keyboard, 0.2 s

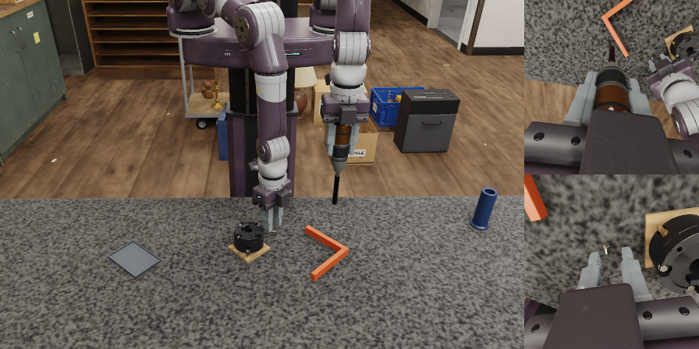R 25 711 908, 0 100 0, -70 0 -72, 26. L 175 466 867, 0 100 1, -100 0 -3, 37. Base. Camera 748, 0 53 85, 100 0 0

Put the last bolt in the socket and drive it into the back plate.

R> a5 r1 w3 L> x10
